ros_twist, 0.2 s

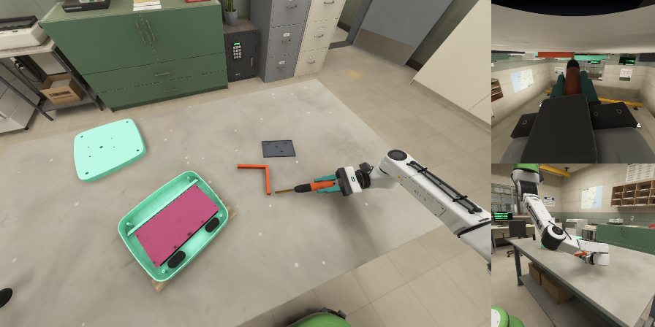R 677 -181 815, 29 92 -28, -95 24 -18, 30. Base. Head -20 56. Camera 509 171 1378, 52 -19 -83, -34 -94 0

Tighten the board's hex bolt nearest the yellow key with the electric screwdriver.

twist: {linear: {x: -0.019, y: -0.071, z: 0.014}, angular: {x: 0.00, y: 0.00, z: 0.00}}
gripper: {position: 0.000}
cmd_vel: {linear: {x: 0.000, y: 0.000}, angular: {z: 0.00}}
head: {pan: 0.00, tilt: 0.00}
